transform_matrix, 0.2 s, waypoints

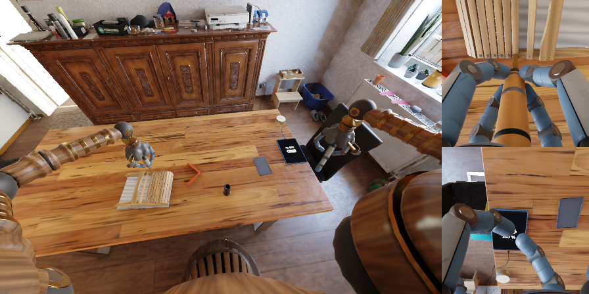R 518 -632 318, 0 -1 -100, 70 71 0, 9, tips 0 -15 163, 146 0 158, 0 14 163, -146 0 158. L 676 365 179, -3 -1 -100, -63 78 1, 23, tips 0 21 179, 23 0 179, 0 -22 179, -20 0 178. Base. Camera 110 -13 992, 61 -9 -79, -14 -99 0
right matrix: -0.711 0.703 0.005 0.518 0.703 0.711 -0.008 -0.632 -0.009 -0.002 -1.000 0.318; gripper: 0.009; thumb: 0.000 -0.015 0.163; index: 0.146 0.000 0.158; middle: 0.000 0.014 0.163; ring: -0.146 0.000 0.158
left matrix: -0.775 -0.631 -0.025 0.676 -0.631 0.776 -0.012 0.365 0.027 0.006 -1.000 0.179; gripper: 0.023; thumb: 0.000 0.021 0.179; index: 0.023 0.000 0.179; middle: 0.000 -0.022 0.179; ring: -0.020 0.000 0.178
base: 0.000 0.000 0.000

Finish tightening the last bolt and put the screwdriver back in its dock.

right matrix: -0.711 0.703 0.005 0.518 0.703 0.711 -0.008 -0.631 -0.009 -0.002 -1.000 0.318; gripper: 0.010; index: 0.145 0.000 0.158; middle: 0.000 0.015 0.163
left matrix: -0.776 -0.631 -0.023 0.676 -0.630 0.776 -0.015 0.365 0.027 0.003 -1.000 0.177; gripper: 0.008; thumb: 0.001 -0.001 0.166; index: -0.009 0.000 0.158; middle: 0.002 0.010 0.158; ring: 0.009 0.002 0.159
